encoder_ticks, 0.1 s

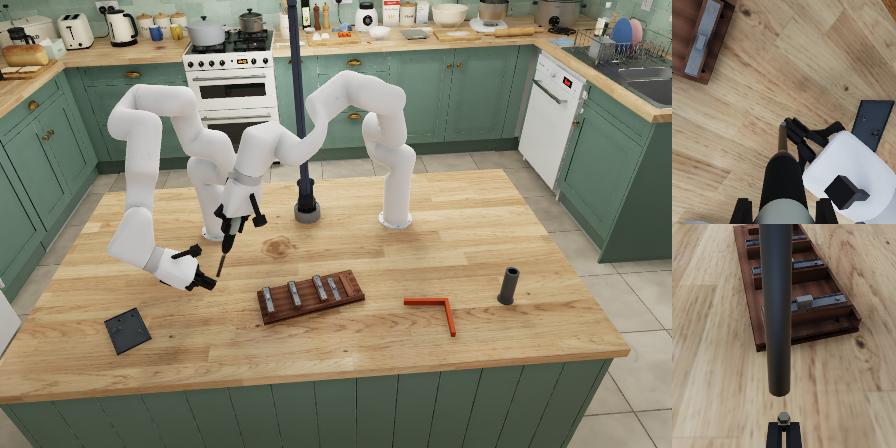R joints -24 11 4 136 52 67 -146, 439 -299 96, 0 78 -62, 100 0 -1, 2. L joints 50 18 0 88 15 57 82, 436 -189 299, 3 -37 -93, 61 -73 31, 34. Camera 1444 44 1028, -80 4 -60, 7 100 -3
1780,2174,2089,3599,2639,2814,389,2,2620,2257,2047,3051,2222,2691,2977,34

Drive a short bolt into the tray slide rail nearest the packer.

1781,2163,2090,3602,2638,2818,394,0,2620,2256,2047,3051,2222,2691,2977,0
